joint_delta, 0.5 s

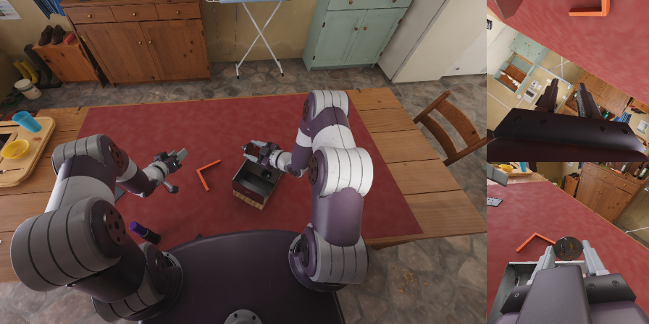R joints 10 52 26 105 -52 -68 -24, 513 -107 990, 68 62 -40, 74 -59 34, 54. L joints 15 14 78 77 -44 -54 35, 517 182 1009, 81 -37 -46, 19 90 -39, 37. Torso joints 832. Base. Camera 12 -9 1694, 53 -7 -84, -13 -99 0

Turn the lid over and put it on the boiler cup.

R459462477546730597763490 L462371543511791720165500 T498 B500500500
